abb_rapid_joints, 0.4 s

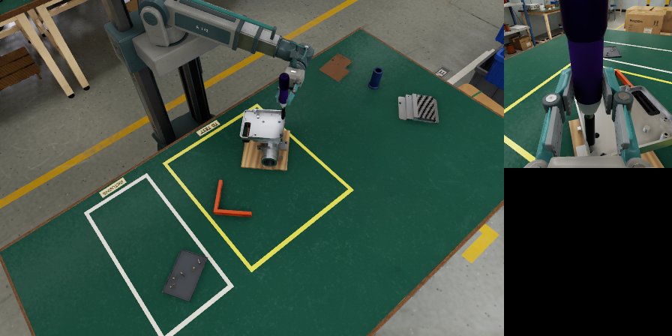R joints -35 76 52 51 -89 -95 -76, 612 121 230, 51 -86 0, -86 -51 0, 29. Torso joints 635. Base. Camera 1283 -489 1185, -45 31 -84, 62 78 -5
MoveAbsJ [-35.2,76.1,51.7,51.3,-89.0,-94.5,-76.0], vmax, fine, tool0;
g_MoveTo 28.7;
Set_torso [635.0];
Set_base [0.0,0.0,0.0];

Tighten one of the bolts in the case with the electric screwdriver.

MoveAbsJ [-35.2,77.7,48.3,47.8,-88.9,-94.5,-77.7], vmax, fine, tool0;
g_MoveTo 0.0;
Set_base [0.0,0.2,0.0];
